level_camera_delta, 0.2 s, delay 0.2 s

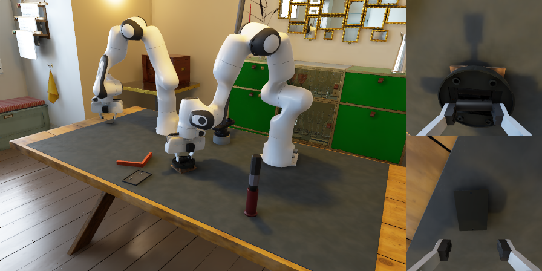R -611 579 1838, 0 100 0, 100 0 0, 64. L -75 581 1244, -9 99 -6, 81 11 58, 48. Camera 633, 1 35 94, 100 -3 0

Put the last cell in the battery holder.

R500500500500500500499 L500505501506499492492
